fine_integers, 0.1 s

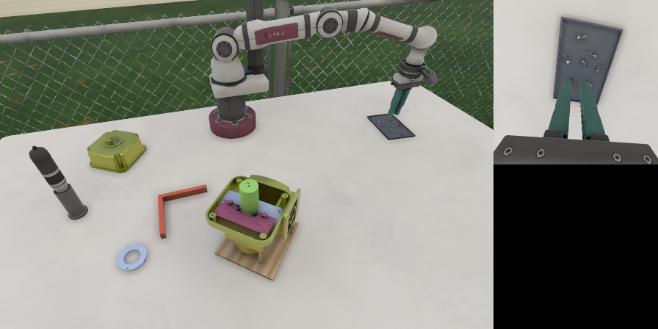R 148 548 51, -5 -1 -100, 2 -100 0, 12. Camera 866 -125 561, -74 15 -65, 22 97 -4
14837,54778,5142,31357,313,-735,1212

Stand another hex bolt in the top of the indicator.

14151,55272,3804,31430,1080,-198,1212
